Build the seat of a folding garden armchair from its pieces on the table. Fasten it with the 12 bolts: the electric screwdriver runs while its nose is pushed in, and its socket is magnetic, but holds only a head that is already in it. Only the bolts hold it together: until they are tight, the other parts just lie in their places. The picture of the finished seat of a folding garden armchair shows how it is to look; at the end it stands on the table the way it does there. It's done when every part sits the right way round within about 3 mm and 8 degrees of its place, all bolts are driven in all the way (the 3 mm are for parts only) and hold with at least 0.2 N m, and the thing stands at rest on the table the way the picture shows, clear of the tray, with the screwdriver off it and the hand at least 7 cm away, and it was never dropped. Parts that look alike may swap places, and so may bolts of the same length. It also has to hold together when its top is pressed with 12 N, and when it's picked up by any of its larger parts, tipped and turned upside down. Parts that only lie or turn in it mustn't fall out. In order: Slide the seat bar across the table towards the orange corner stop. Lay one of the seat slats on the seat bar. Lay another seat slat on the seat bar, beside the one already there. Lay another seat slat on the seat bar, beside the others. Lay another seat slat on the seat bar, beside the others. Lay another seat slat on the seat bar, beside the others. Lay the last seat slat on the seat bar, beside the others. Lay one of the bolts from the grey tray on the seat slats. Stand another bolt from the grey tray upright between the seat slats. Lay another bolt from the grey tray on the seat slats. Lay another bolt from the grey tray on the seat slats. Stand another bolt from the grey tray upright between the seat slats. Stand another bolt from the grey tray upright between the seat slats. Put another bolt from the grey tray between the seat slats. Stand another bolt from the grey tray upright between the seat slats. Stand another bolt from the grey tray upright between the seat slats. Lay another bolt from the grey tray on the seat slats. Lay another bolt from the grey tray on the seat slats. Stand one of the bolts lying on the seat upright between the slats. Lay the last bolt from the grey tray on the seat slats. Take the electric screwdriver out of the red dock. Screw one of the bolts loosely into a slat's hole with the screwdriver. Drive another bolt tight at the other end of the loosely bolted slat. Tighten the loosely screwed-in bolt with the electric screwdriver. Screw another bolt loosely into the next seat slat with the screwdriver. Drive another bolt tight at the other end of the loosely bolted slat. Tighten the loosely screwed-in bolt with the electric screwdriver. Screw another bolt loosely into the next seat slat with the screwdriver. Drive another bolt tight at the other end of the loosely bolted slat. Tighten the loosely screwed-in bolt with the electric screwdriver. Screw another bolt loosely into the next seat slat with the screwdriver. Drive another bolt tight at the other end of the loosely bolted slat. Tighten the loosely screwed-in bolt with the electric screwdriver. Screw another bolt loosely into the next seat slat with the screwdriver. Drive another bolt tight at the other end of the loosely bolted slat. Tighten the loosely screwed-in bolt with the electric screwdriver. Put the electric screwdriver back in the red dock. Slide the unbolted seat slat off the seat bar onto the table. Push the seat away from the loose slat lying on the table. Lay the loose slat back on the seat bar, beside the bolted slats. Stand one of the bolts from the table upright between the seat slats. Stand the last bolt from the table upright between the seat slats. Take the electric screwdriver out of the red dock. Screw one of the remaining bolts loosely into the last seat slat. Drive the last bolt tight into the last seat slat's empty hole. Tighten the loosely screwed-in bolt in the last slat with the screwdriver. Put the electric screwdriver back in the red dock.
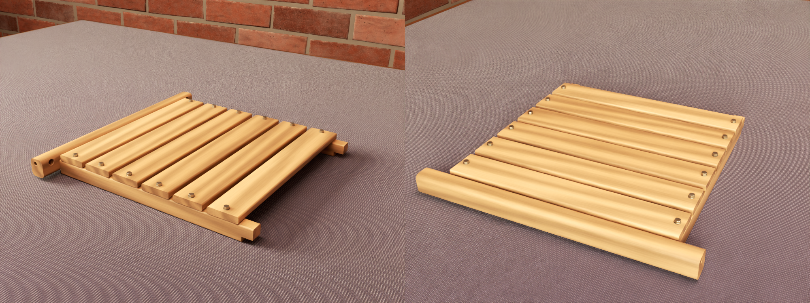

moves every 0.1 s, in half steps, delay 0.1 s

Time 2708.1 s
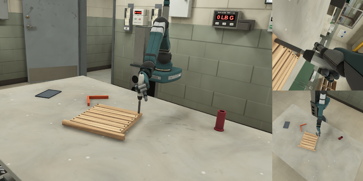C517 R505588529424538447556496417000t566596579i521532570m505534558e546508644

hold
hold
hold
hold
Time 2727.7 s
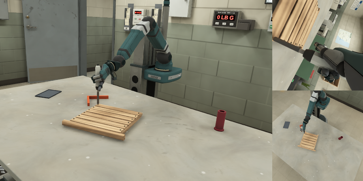C517 R447585556411539477524496403000t566596579i521532570m505534558e526509653

hold
hold
hold
hold
R500500500
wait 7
R500502500
hold
hold
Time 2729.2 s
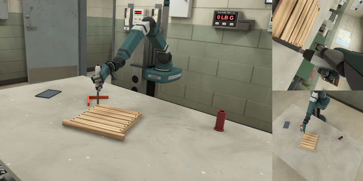C517 R447586556411539477524496403000t566596579i521532570m505534558e526509653

hold
hold
hold
hold
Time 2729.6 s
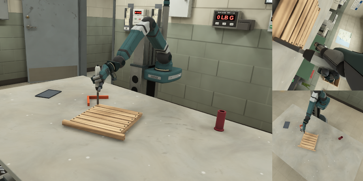C517 R446586556411539477523496403000t566596579i521532570m505534558e526509653

hold
hold
hold
hold
